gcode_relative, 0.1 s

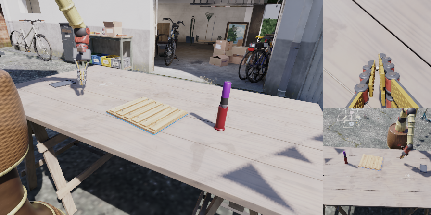R 542 -26 97, -31 -18 -93, -67 74 8, 6. Base. Camera -214 -897 437, 82 40 -41, 45 -89 4

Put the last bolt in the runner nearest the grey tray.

G91 G1 X-2.7 Y-22.3 Z-1.1 A-0.9 B1.7 C-2.5 S2.1
